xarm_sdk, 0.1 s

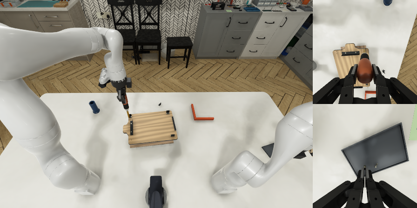R 191 -684 805, 0 0 -100, -13 -99 0, 2. L 413 165 1030, 1 0 -100, 100 5 1, 34. Camera -84 -1 1581, 63 -1 -77, -1 -100 0
right.set_servo_cartesian([190.6, -683.7, 805.5, -179.8, -0.2, -7.6])
right.set_gripper_position(17)
left.set_servo_cartesian([413.4, 164.9, 1030.4, 179.5, 0.3, 93.0])
left.set_gripper_position(341)

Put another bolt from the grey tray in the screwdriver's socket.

right.set_gripper_position(0)
left.set_servo_cartesian([413.4, 164.9, 1023.4, 179.4, 0.2, 93.0])
left.set_gripper_position(3)
